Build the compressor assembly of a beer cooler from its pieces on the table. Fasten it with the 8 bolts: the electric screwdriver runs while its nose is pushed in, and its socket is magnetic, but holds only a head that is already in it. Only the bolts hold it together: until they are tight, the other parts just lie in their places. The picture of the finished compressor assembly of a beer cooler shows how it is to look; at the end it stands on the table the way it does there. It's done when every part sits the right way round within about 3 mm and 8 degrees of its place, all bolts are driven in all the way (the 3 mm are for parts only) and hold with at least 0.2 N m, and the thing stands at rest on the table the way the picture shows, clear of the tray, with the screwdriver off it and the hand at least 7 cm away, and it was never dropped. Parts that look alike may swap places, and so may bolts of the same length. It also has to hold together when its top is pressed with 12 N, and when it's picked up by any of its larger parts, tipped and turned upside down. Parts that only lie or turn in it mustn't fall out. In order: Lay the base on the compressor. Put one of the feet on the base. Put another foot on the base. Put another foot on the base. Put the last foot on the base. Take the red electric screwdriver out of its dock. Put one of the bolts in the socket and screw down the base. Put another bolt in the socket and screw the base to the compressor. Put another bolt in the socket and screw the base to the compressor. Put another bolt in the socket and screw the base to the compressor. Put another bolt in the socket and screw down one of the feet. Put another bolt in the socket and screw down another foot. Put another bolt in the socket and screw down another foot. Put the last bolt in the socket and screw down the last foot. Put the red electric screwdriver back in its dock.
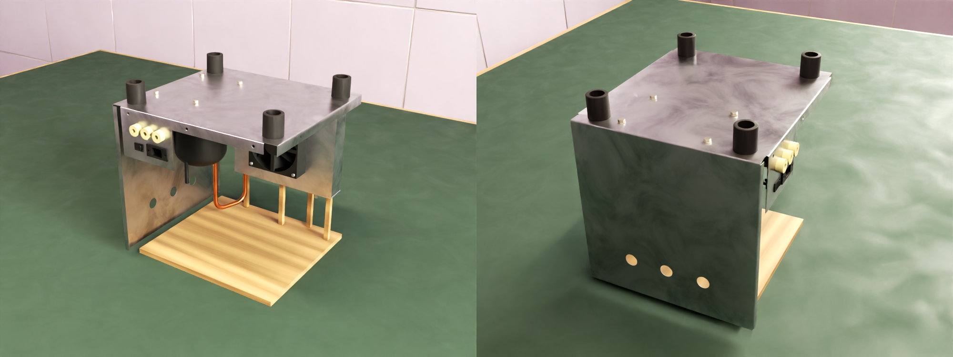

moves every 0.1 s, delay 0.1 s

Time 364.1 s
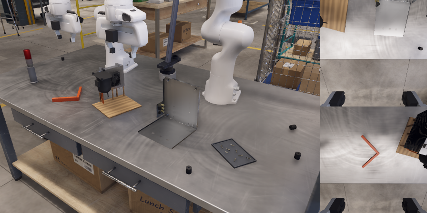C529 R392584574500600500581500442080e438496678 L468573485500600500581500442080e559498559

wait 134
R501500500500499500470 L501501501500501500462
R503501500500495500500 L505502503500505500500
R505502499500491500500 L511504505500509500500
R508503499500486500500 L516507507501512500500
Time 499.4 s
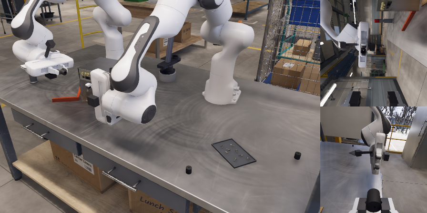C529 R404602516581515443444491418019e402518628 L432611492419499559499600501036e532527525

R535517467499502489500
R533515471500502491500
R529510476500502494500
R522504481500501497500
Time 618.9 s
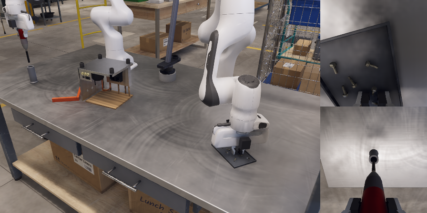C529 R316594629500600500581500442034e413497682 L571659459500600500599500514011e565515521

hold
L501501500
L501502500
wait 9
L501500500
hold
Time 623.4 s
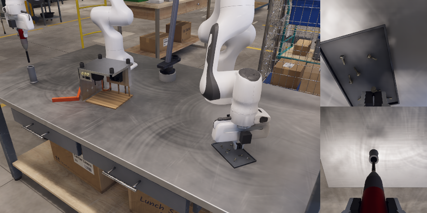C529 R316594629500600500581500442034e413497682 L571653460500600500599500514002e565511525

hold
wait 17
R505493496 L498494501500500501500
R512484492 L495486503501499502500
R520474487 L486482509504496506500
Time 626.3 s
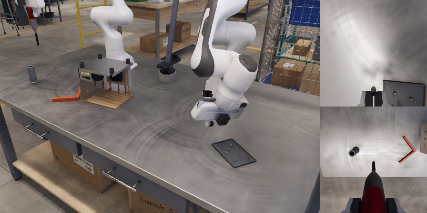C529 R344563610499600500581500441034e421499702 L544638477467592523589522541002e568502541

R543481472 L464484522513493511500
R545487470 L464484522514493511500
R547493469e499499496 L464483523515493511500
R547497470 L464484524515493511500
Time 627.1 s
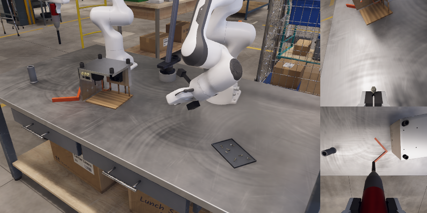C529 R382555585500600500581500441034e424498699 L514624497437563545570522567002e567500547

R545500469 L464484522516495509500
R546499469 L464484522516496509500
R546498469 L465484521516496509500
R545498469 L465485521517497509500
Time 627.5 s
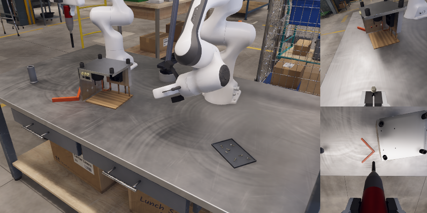C529 R402556572499600500581501442034e425496691 L499618507427543553563514576002e565500547

R545498470 L466485521517497509500
R546499471 L467487521515498509500
R546500472500500500500 L468489520513498508500
R545500472 L473494517509499505500
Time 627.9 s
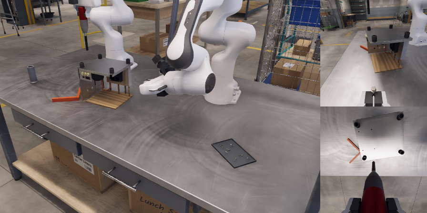C529 R421555559499600500581501442034e427495680 L484611516421521557559503580002e561501545

R545500472 L480500514504499502500
R545500472 L488502509
R544500472
R544500471
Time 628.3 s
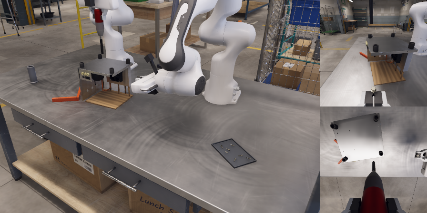C529 R441556546499600501581501442034e430496667 L477611522420515557558500581002e558502544

R543499471 L500500500
R543500472
R542500474
R536500478
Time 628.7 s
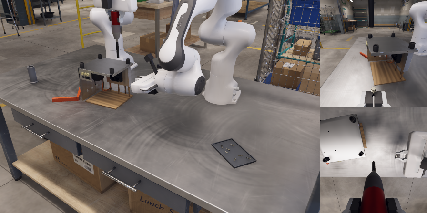C529 R459556534499600501581501442034e434499653 L477611522420516557558500581002e558502544

R526499483
R514499490
R505500496
hold
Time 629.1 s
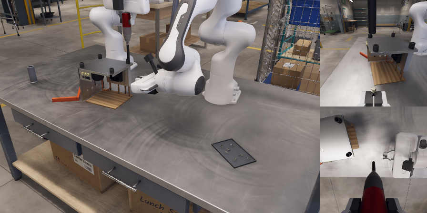C529 R469556528499600500581501442034e438503643 L477611522420516557558500581002e558502544

hold
hold
R500499500
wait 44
R502497499
R505494497
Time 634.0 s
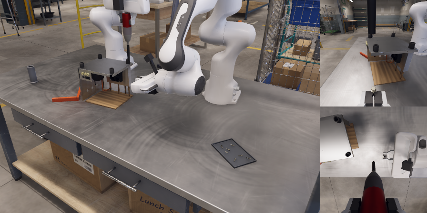C529 R469556527500600500581500442034e438503643 L477611522420516557558500581002e558502544

R512500492e508506490
R520510487
R520517487
R513518491
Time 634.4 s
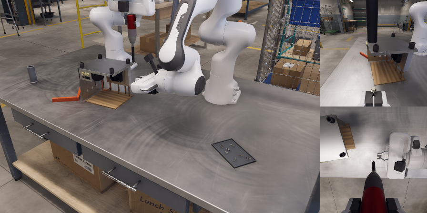C529 R475558523500600501581501442034e440506639 L477611522420516558558500581002e558502544

R505516495
R502515499
R500509500
hold
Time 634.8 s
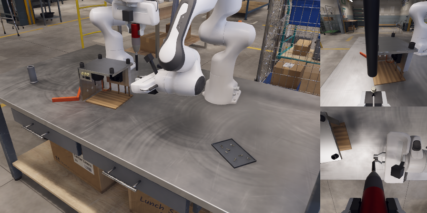C529 R477565522500600500581501442034e442508636 L477611522420516557558500581002e558502544

hold
R500499500
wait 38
R500499500500501500500
R500501500500504500500
R500503500500508500500
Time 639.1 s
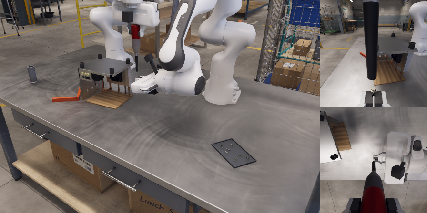C529 R477565521500600500581500441034e442508636 L477611522420516557558500581002e558502544

R501504500500512500500
R501504500500514500500
R501504501500515500500
R501505501500516500500
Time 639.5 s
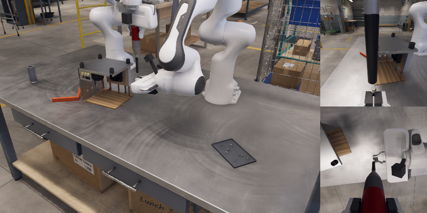C529 R477567521500600500570500429034e442508636 L477611522420516557558500581002e558502544

R502504501500516500500
R501503500500515500500
R500503500500515499500
R500502500500514499500
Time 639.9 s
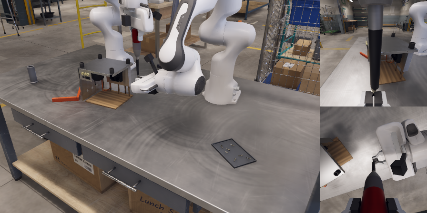C529 R478569522500600500551500414034e443508636 L477611522420516557558500581002e558502544

R500501500500510500500
R500500500500500500500
R500500500500477500500
R500500500500456500500
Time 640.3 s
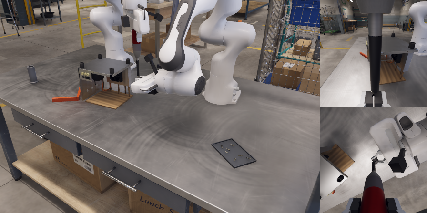C529 R478570522500600500540500408034e443508636 L477611522420516557558500581002e558502544

R500500500500449501500
R499500500500449500500
R499499501500449500500
R499499500500462500500
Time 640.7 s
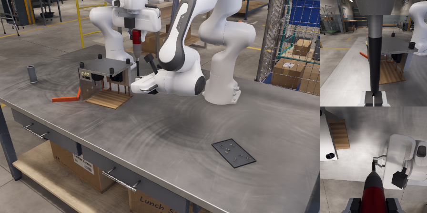C529 R478570522500600501590500457034e441508635 L477611522420516557558500581002e558502544

R501499500500501500500
R501500500500538500500
R501500500500551500500
R500500500500552500500
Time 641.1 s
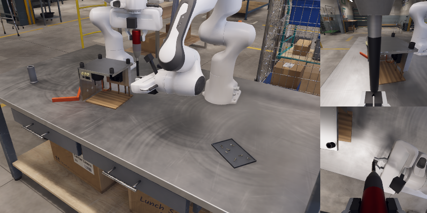C529 R478570522500600500592500461034e441508635 L477611522420516558558500581002e558502544

R500500499500552500500
R500500500500545500500
R500500500500525500500
R500499500500508500500
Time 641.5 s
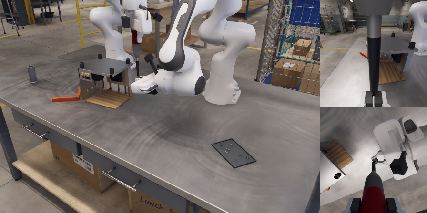C529 R478571521500600500540500409034e442508636 L477611522420516557558500581002e558502544

hold
hold
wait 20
R500500500500493500500
R500499500500473500500
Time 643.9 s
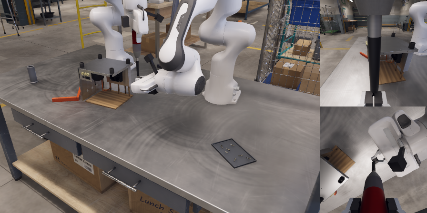C529 R478570521500600500534500406034e442508636 L477611522420516557558500581002e558502544

R499499501500455500500
R499499501500448500500
R500499500500448500500
R500499500500449500500
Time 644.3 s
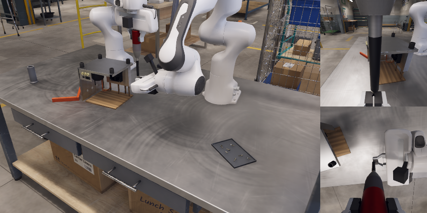C529 R478570522500600500580500440034e441508636 L477611522420516557558500581002e558502544

R499500500500462500500e501500501
R500500500500502500500
R500500500500538500500
R501500500500551500500
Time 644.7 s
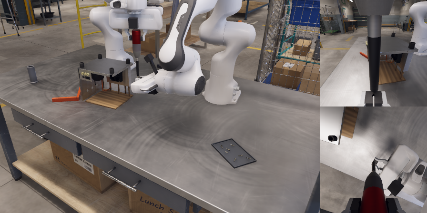C529 R477571522500600500598500480034e441508636 L477611522420516558558500581002e558502544

R501500500500552500500
R501500500500552500500
R500500499500546500500
R500500499500526500500
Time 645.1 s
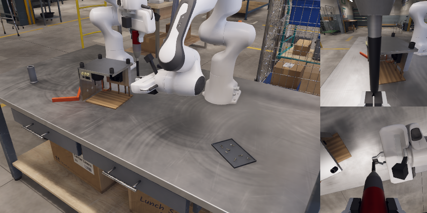C529 R478571522500600500554500416034e443508636 L477611522420516558558500581002e558502544

R500500500
hold
hold
hold
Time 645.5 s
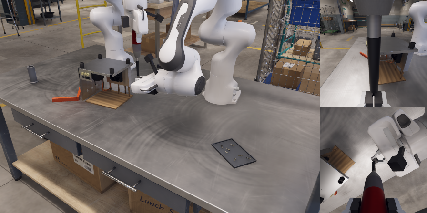C529 R478571521500600500533500406034e443508636 L477611522420516557558500581002e558502544

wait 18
L500500500500500500514
L500500500500500500510
hold
hold
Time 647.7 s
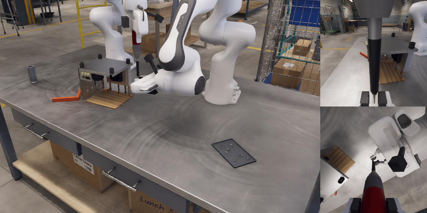C529 R478571521500600500534500406034e443508636 L477611522420516557558500581012e558502544

R500498500500499500500
hold
R500497500
R500493500
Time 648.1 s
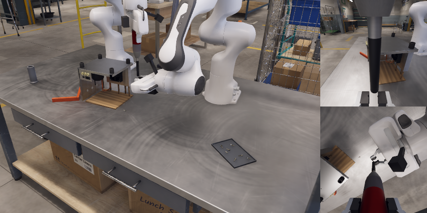C529 R478571521500600500534500406034e443508636 L477611522420516557558500581012e558502544

R500491500
R500490499
R500493499
R500496500
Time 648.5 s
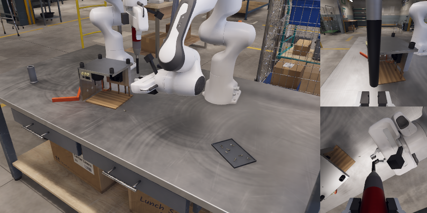C529 R478567521500600500534500406034e443508636 L477611522420516557558500581012e558502544

hold
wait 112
R499493501500499500500 L505499496
R498483502 L513498491
R489479508500498500500 L514503490498501497505
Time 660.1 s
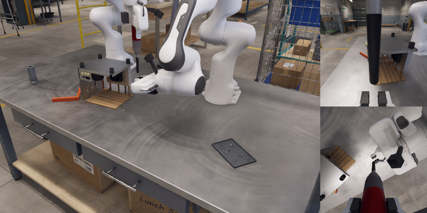C529 R478566522500600501535501406034e443508636 L478611521420516558558500581012e558502544

R476485519500495500500 L506515496494503493500
R464491527500493500500 L496525503490504490500
R461492531500492500500 L490531507489504488497
R459492532500492500500 L487533509488505487500
